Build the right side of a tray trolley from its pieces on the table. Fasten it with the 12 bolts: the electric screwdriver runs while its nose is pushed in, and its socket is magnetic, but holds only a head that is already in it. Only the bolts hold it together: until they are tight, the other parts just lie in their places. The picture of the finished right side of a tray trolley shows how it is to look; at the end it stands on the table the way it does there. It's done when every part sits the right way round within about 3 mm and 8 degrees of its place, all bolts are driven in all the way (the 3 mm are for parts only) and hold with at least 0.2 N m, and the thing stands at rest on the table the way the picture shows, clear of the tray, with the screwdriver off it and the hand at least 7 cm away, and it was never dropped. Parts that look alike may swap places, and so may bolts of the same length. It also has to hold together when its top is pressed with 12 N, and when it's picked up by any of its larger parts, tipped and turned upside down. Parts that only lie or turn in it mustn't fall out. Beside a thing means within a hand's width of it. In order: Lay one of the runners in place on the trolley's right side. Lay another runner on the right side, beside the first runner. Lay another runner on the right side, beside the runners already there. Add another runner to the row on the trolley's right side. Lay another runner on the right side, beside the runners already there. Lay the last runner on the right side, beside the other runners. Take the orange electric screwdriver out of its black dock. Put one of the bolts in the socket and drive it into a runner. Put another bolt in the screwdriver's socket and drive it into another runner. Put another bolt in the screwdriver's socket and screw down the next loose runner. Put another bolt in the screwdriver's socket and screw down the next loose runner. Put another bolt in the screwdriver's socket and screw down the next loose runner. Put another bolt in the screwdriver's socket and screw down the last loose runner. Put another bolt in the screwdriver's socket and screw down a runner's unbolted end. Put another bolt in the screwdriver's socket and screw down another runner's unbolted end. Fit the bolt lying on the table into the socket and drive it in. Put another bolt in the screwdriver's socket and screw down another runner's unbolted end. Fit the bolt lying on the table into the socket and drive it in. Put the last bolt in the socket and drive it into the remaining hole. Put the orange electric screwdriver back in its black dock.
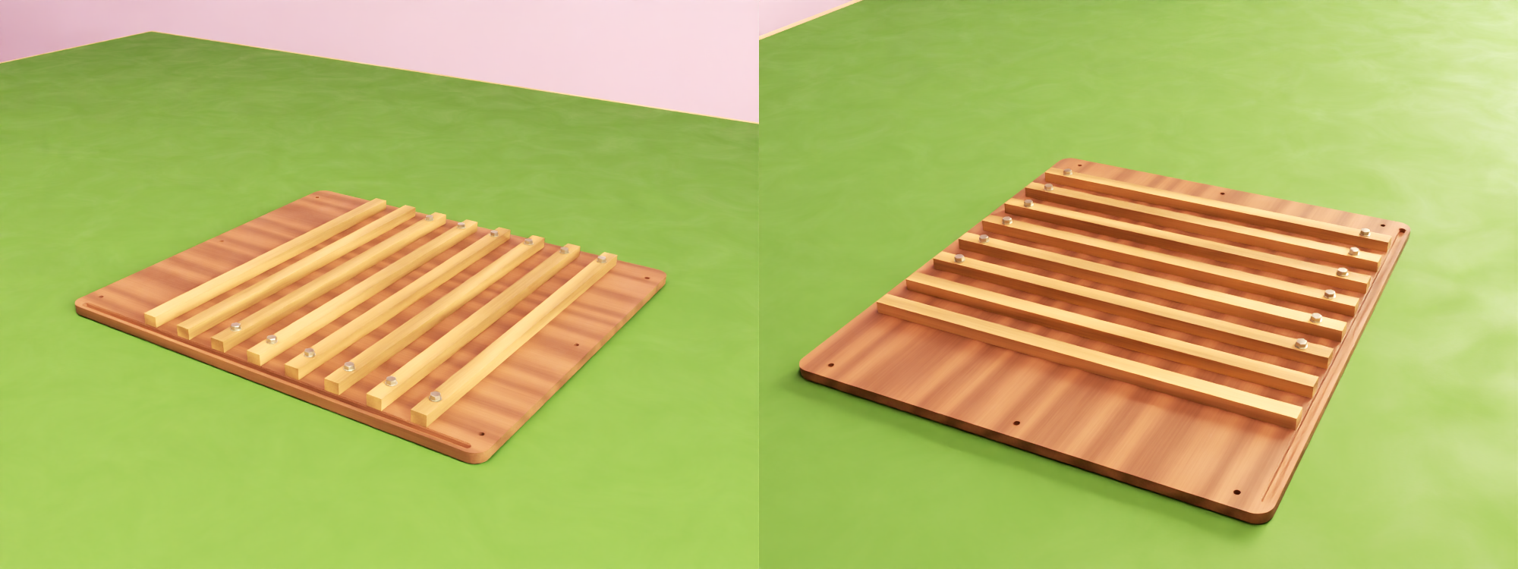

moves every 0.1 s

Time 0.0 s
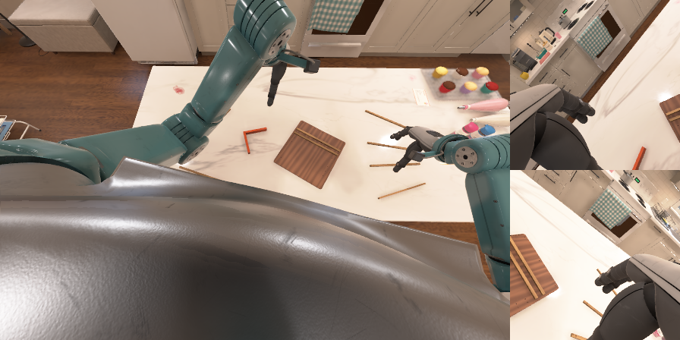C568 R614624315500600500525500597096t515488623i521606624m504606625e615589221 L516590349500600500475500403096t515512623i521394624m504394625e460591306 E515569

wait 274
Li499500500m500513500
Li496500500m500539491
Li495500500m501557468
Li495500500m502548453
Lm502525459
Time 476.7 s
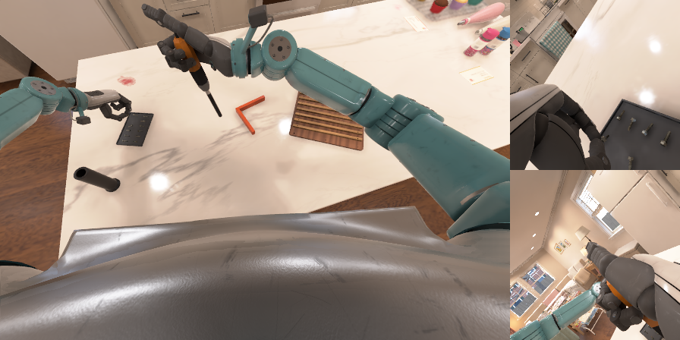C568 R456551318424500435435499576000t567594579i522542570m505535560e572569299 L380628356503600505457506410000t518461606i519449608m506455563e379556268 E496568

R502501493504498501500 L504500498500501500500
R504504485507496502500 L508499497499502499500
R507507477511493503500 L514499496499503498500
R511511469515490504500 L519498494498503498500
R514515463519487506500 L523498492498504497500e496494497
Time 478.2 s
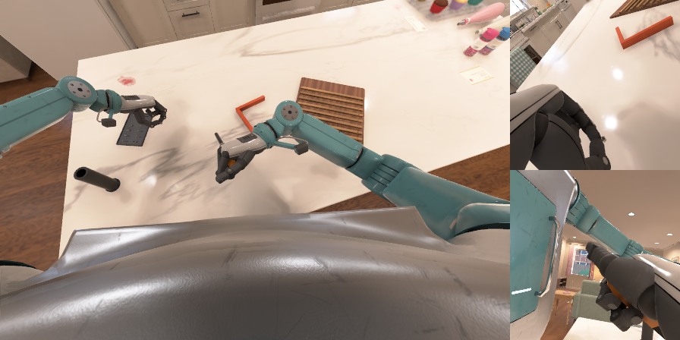C568 R483595274464557426423437490000t567594579i522542570m505535559e577591278 L416625345515599492437503422000t518461606i519449608m506455563e377554266 E496568

R519546492520486506500 L527499492497505498500e502498505
R517547495520487506500 L527499492497505498500
R516543498519488505500 L527498492497505497500
R513537500517489504500 L526498492497505497500
R510528501513492503500 L526499492497505498500
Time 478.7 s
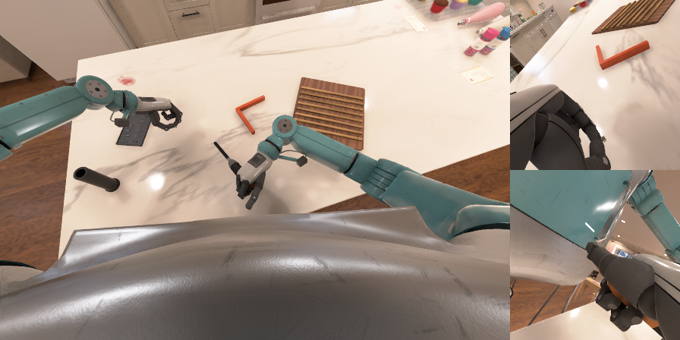C568 R492618273472575441435439454000t567594579i522542570m505535559e577592276 L430624340518597485430502428000t518461606i519449608m506455563e379554269 E496568

R506518501509495502500 L526499493497505498500
R504510501505497501500 L527498493497505498500
Re500497503 L526498492497505498500e507499509
R500500500502499500500 L527498492497506498500
L527498493497505498500
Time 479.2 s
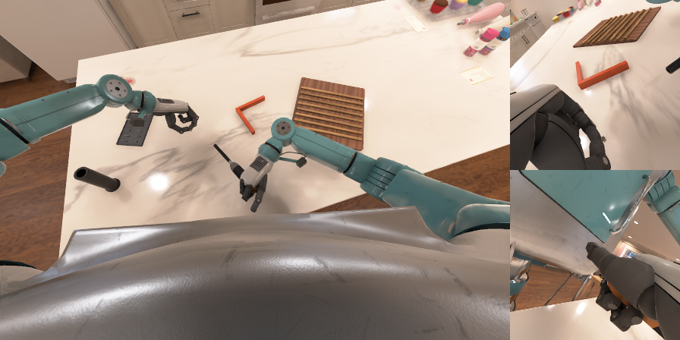C568 R493623273473579444439441447000t567594579i522542570m505535559e577592277 L445623336519596478423501436000t518461606i519449608m506455563e383555273 E496568

L525499493497505498500
L522499494497504498500
L517499495498503498500
R500499501500500501500 L511499497499502499500
L507499498
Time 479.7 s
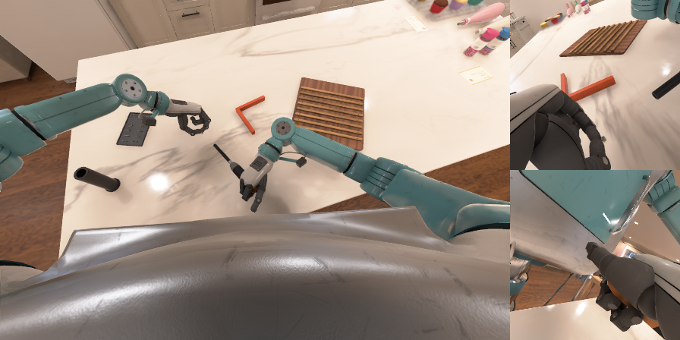C568 R493622273473578444439441447000t567594579i522542570m505535559e577592277 L454623333520594473420500440000t518461606i519449608m506455563e386556277 E496568

hold
hold
hold
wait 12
Li501506496
hold
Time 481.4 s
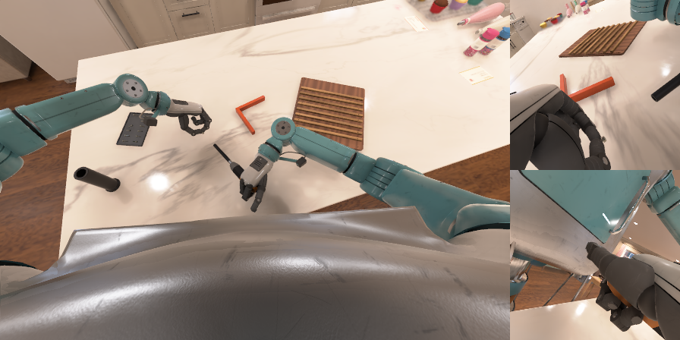C568 R493622273472578444439441447000t567594579i522542570m505535559e576592277 L455623333520594473420500440000t518461606i519449608m506455563e386556277 E496568

hold
hold
Li501505497
hold
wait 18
Lt501495498
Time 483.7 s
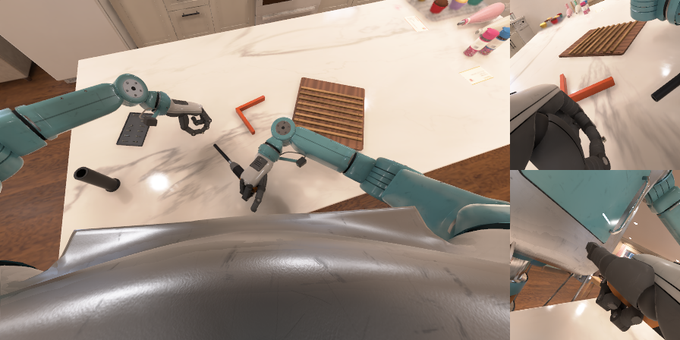C568 R493622273472578444439441447000t567594579i522542570m505535559e576592277 L455623333520594473420500440000t518461606i519449607m506455563e386556277 E496568

hold
hold
hold
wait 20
R497500501500501501500
R493501504499502503500 Lt501495497
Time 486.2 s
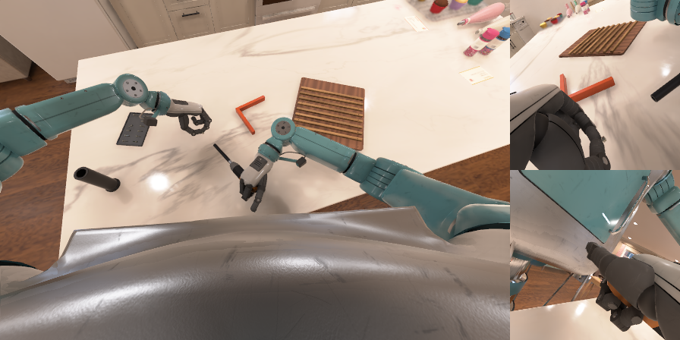C568 R493622274472578444439440448000t567594579i522542570m505535559e576592277 L455623333520594473420500440000t518461606i519449608m506455563e386556277 E496568

R487503508497503505500
R481504512495504507500
R478505514495505508500
R478505515495504508500
R482504513497503506500
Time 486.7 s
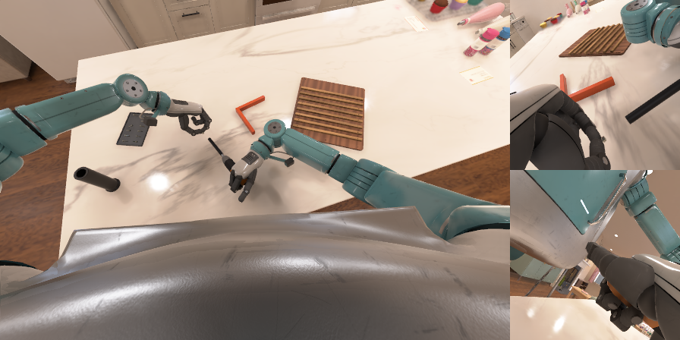C568 R484624279460569440443430457000t567594579i522542570m505535559e565594277 L455623333520594473420500440000t518461606i519449608m506455563e386556277 E496568

R487502512499502503500
R492501509
R495501506
hold
R500500501
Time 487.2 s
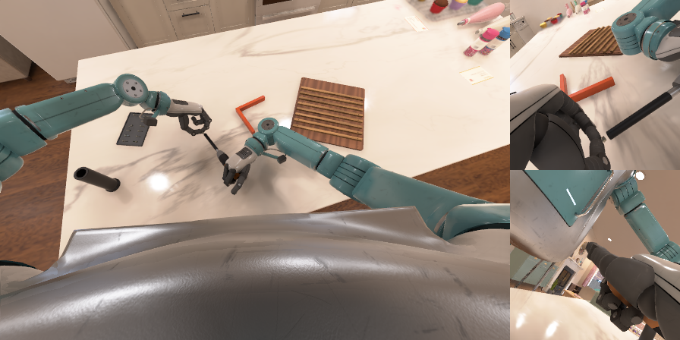C568 R478625284456566439445426460000t567594579i522542570m505535559e559593279 L455623333520594473420500440000t518461606i519449608m506455563e386556277 E496568

hold
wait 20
L501501500
L503501499500501500500
L503501499
L502501499
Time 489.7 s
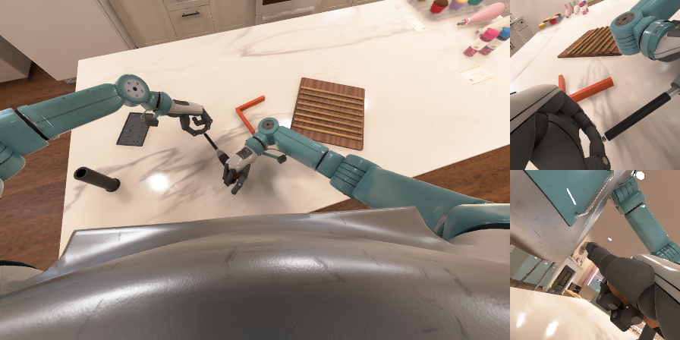C568 R478625284456566439445426460000t567594579i522542570m505535559e559593279 L455623333520594473419500441000t518461606i519449608m506455563e387557277 E496568

L501500499
L501499498
hold
L500498499500500499500
L500498499501500499500
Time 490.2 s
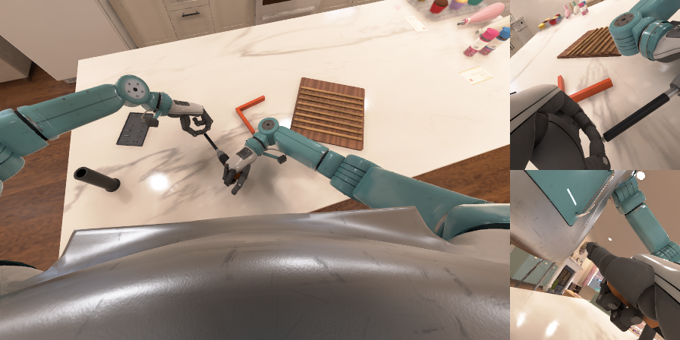C568 R478625284456566439445426460000t567594579i522542570m505535559e559593279 L456623332520594473419500441000t518461606i519449608m506455563e387557277 E496568

L499498499501500499500
L500500499501500498500
L501502500501500498500
L502502500
R500499500500500500500 L502502500499500502500
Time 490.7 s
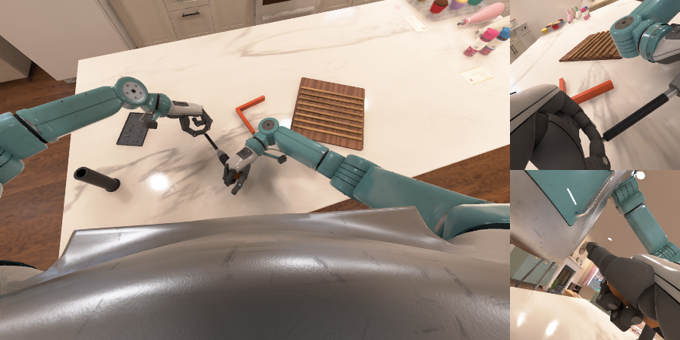C568 R478625284456566439445426460000t567594579i522542570m505535559e559593279 L456623332523594475419504441000t518461606i519449608m506455563e386557276 E496568

L502502500498500504500
L502501500497501504500
L501501500497501504500
L501500500497501504500
L500499499501500499500
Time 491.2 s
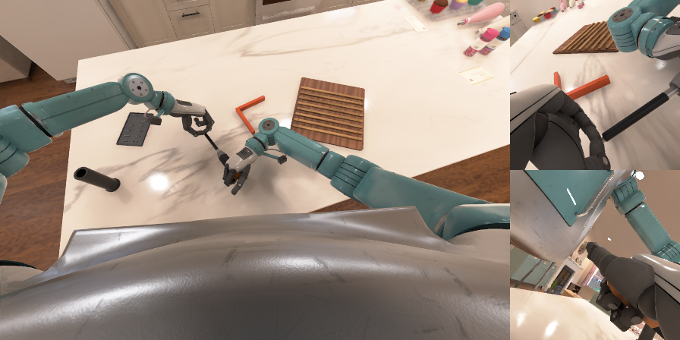C568 R478625284455566439445426461000t567594579i522542570m505535559e559593279 L456624332517594470419496442000t518461606i519449608m506455563e388556279 E496568

L499498499506498492500
L498498498506498491500
L499499499e495500495
R500500501
Li501504498
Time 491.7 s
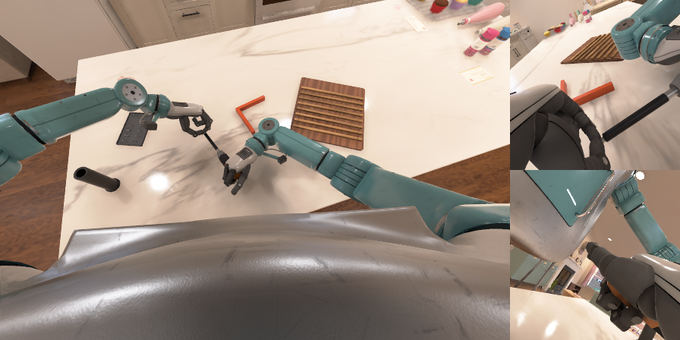C568 R478625284455566439445426460000t567594579i522542570m505535559e559593279 L456623332525594476420506440000t518461606i519449608m506455563e385557275 E496568

hold
hold
hold
hold
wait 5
Lt502495497
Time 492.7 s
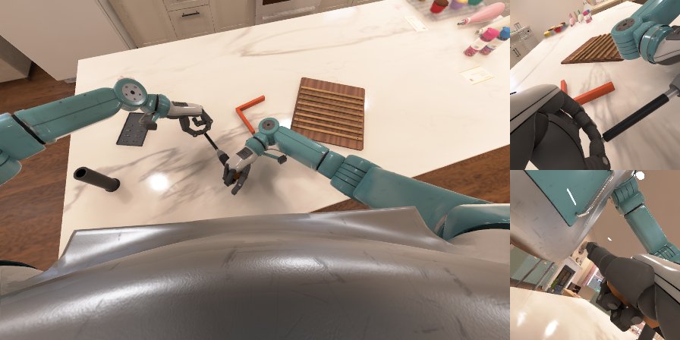C568 R478625284455566439445426460000t567594579i522542570m505535559e559593279 L456623332525594476420506440000t518461606i520449608m506455563e385557275 E496568

hold
L500500500
L499501501
L498501502
L498500502
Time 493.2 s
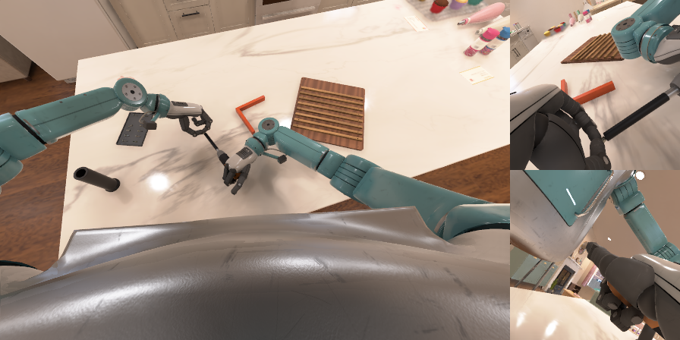C568 R478625284456566439445426461000t567594579i522542570m505535559e559593279 L456623333525594476420506441000t518461606i520449608m506455563e386557275 E496568

L499500502
L500501501
hold
L500499500
L500499500
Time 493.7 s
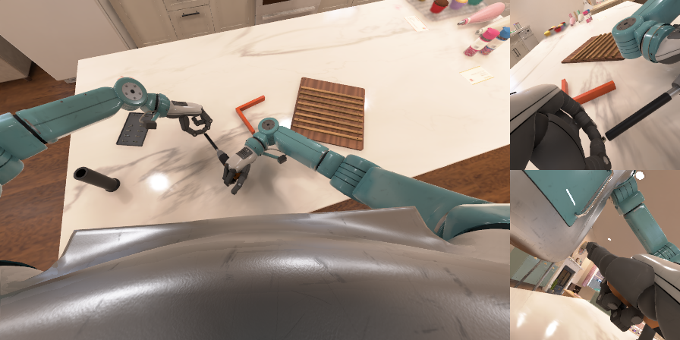C568 R478625284456566439445426461000t567594579i522542570m505535559e559593279 L456623333525594476420506440000t518461606i520449608m506455563e386557276 E496568

L500500500
hold
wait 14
L500499499500500502500
L500499499499499504500
L501500499
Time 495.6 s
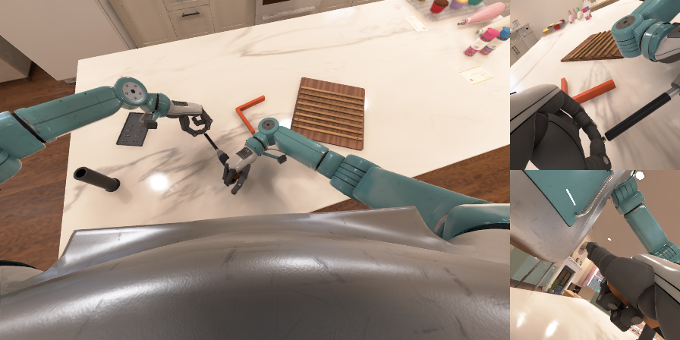C568 R478625284456566439445426461000t567594579i522542570m505535559e559593279 L455623333522594476420503440000t518461606i520449608m506455563e386556276 E496568

L502500498499500501500
hold
L501499499
L502500499
hold
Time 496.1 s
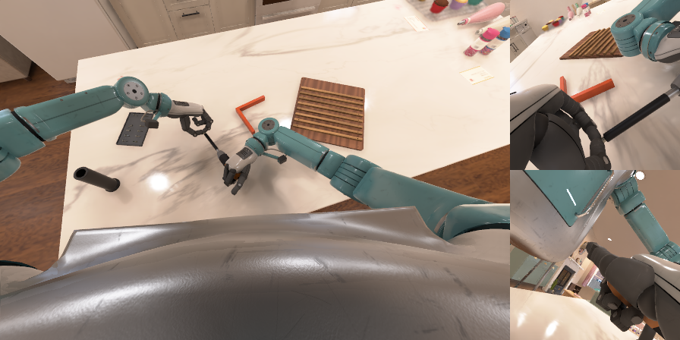C568 R478625284456566439445426460000t567594579i522542570m505535559e559593279 L456623332522594475420502440000t518461606i520449608m506455563e386556276 E496568

L502502499
L502502500499500501500
L501501499498500502500
L500499499498501502500
L499498498500500501500
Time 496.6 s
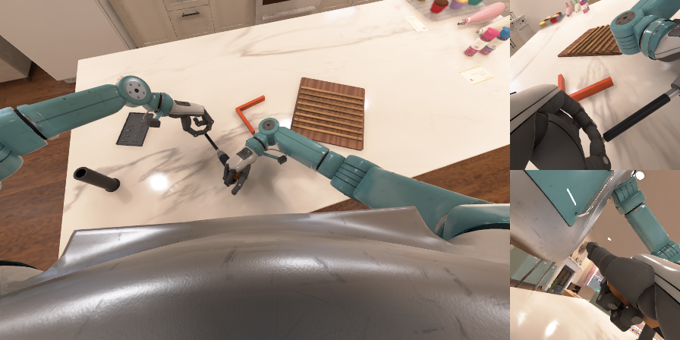C568 R478625284455566439445426461000t567594579i522542570m505535559e559593279 L456623332519594473420499440000t518461606i520449608m506455563e387556277 E496568

L499498498502500498500
L498498498503499497500
L499498498503499496500
L500499499502499496500
L501501499502500496500
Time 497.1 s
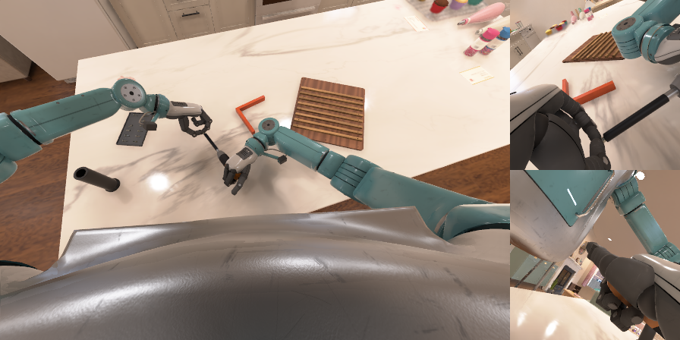C568 R478625284455566439445426460000t567594579i522542570m505535559e559593279 L456622332525594477421506439000t518461606i520449608m506455563e385557274 E496568

L502502499499501501500
L503502499494502508500
L503501500494501508500
hold
hold
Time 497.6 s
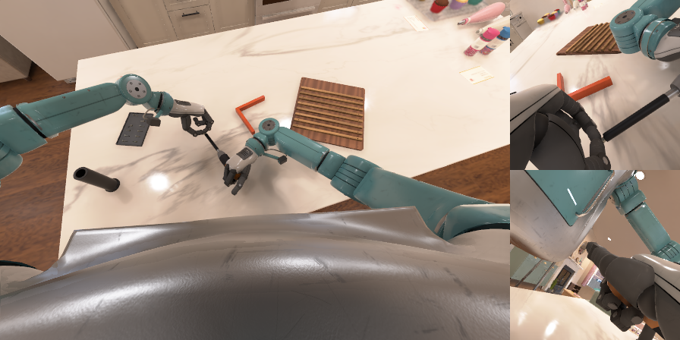C568 R478625284455566439445426461000t567594579i522542570m505535559e559593279 L456623332518594472420498440000t518461606i520449608m506455563e387555278 E496568

hold
hold
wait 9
L500500500
L499501501
L499501501
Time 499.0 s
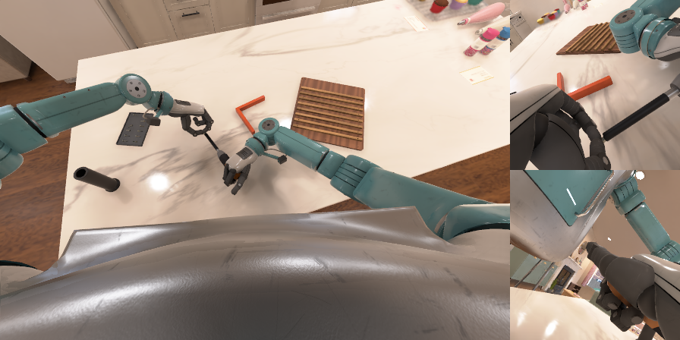C568 R478625284455566439445426461000t567594579i522542570m505535559e559593279 L456623332518594472420497440000t518461606i520449608m506455563e387555278 E496568

L498500502
hold
hold
hold
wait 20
L500500499501500497500
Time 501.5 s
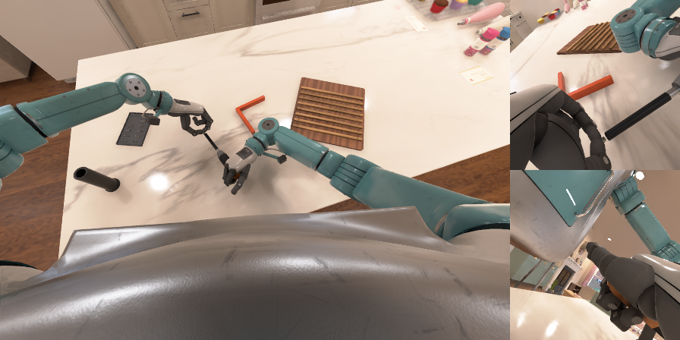C568 R478625284456566439445426461000t567594579i522542570m505535559e559593279 L455623333518594472420497440000t518461606i520449608m506455563e387555278 E496568

L501500499503499494500
L501500499
L500500498501499498500
L501499499
hold
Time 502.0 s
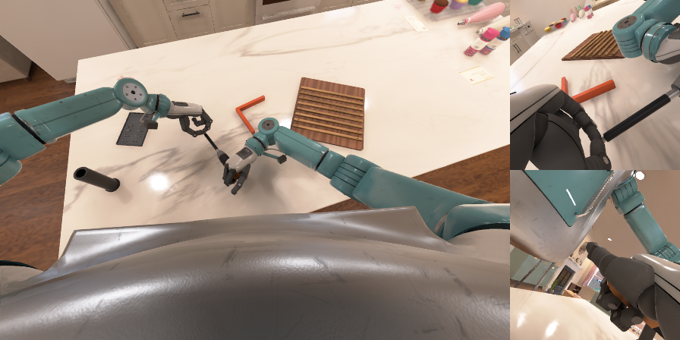C568 R478625284456566439445426461000t567594579i522542570m505535559e559593279 L456623332524594475421504439000t518461606i520449608m506455563e385557275 E496568

L501499499
hold
L500498498
L499498498501500499500
L500499499501500498500
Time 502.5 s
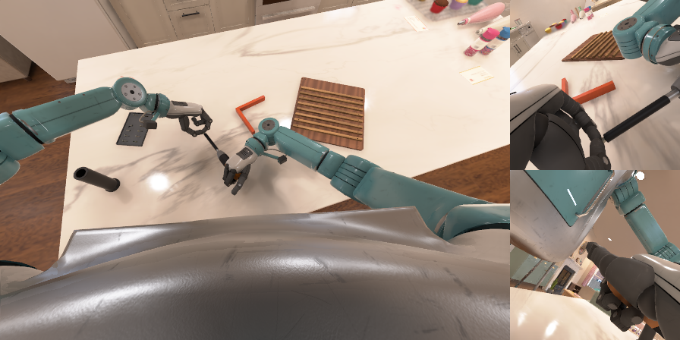C568 R478625284455566439445426460000t567594579i522542570m505535559e559593279 L456622332524594476421505439000t518461606i520449608m506455563e385557275 E496568

L501502499501500498500
L502503500500500500500
L502503500498500502500
L502502500497501504500
L502502499497501504500
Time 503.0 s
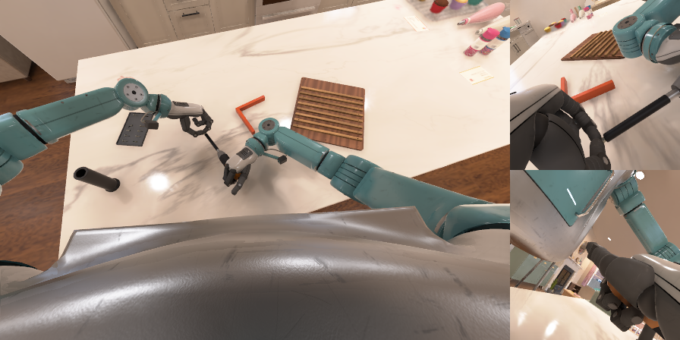C568 R478625284455566439445426461000t567594579i522542570m505535559e559593279 L456623332523594474421503439000t518461606i520449608m506455563e386557276 E496568

L502501499497501504500
L501499499498500503500
L500498498502499498500
L499498498506499492500
L499499498505499492500
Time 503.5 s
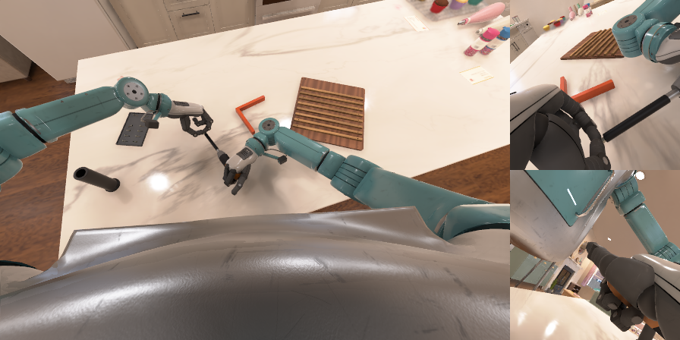C568 R478625284455566439445426460000t567594579i522542570m505535558e559593279 L456623332525594476421505439000t518461606i520449608m506455563e385557275 E496568

Le497500496
hold
hold
hold
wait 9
L499501500
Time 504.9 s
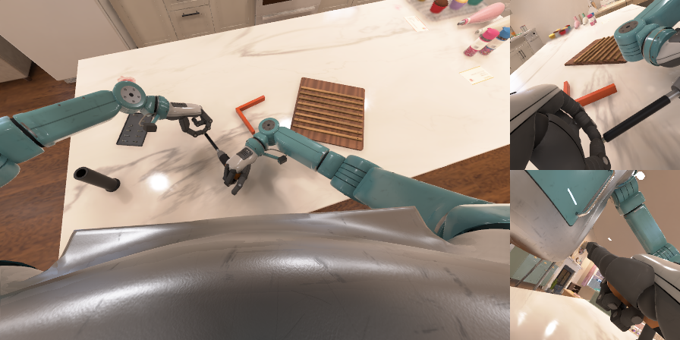C568 R478625284455566439445426460000t567594579i522542570m505535558e559593279 L456623332528593478422509439000t518461606i520449608m506455563e385558274 E496568

L499501501
L498501502
L498500502
hold
L500500500
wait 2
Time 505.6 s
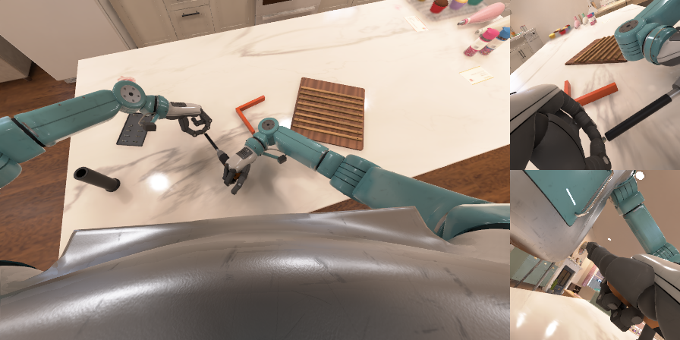C568 R478625284456566439445426461000t567594579i522542570m505535558e559593279 L456623333528593478421509439000t518461606i520449608m506455563e385558274 E496568

hold
hold
hold
hold
hold
Lt501494496
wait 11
L501501500499500501500
L501501500497500503500
L501500500497500503500
L501499499
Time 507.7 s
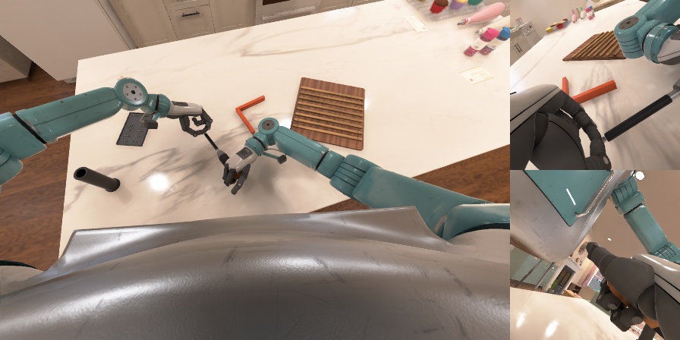C568 R478625284456566439445426461000t567594579i522542570m505535558e559593279 L456623333525593475421504438000t518461606i520449608m506455563e386557276 E496568

L501500498
L501500499
L502500499
hold
L502501499499500501500
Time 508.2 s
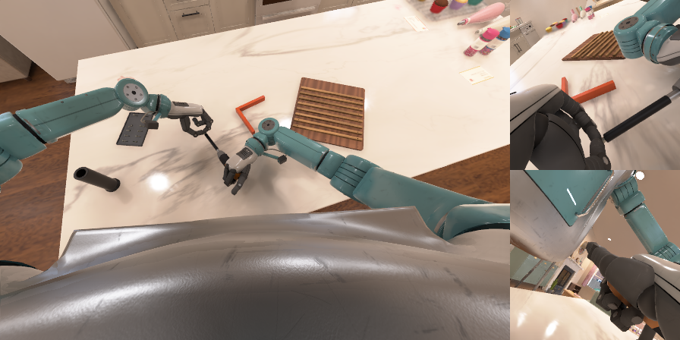C568 R478625284456566439445426461000t567594579i522542570m505535558e559593279 L456623332525594475421504438000t518461606i520449608m506455563e386557276 E496568

L502502500
L501501500499500502500
L500499499499501502500
L499498498
L499498498501499498500
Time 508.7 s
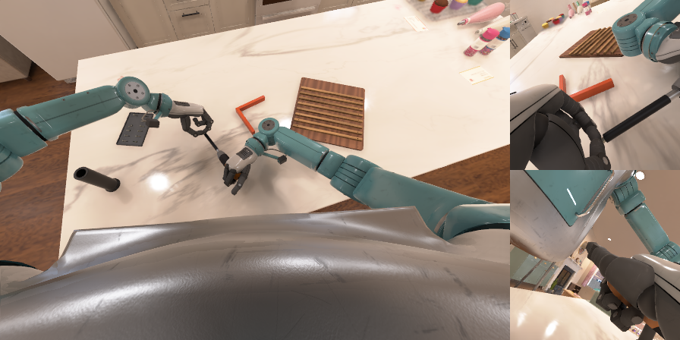C568 R478625284455566439445426460000t567594579i522542570m505535558e559593279 L456623332522594473421501439000t518461606i520449608m506455563e386556277 E496568

L499498498502499496500
L499498498503499496500
L500499498503499496500
L501501499503499496500
L502502499499501501500
